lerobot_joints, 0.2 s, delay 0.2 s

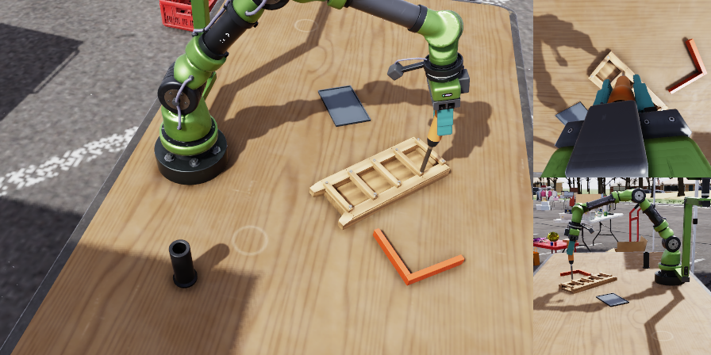R joints -4 31 3 76 -21 68 -21, 539 63 189, 25 3 -97, 17 -98 1, 39. Camera 374 -795 888, -16 65 -74, 97 24 1
{"j1.pos": -4.4, "j2.pos": 31.3, "j3.pos": 3.3, "j4.pos": 76.2, "j5.pos": -20.6, "j6.pos": 68.2, "j7.pos": -20.9, "grip.pos": 41}

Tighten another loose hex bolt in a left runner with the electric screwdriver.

{"j1.pos": -4.3, "j2.pos": 31.5, "j3.pos": 3.5, "j4.pos": 77.3, "j5.pos": -20.0, "j6.pos": 66.6, "j7.pos": -20.4, "grip.pos": 31}
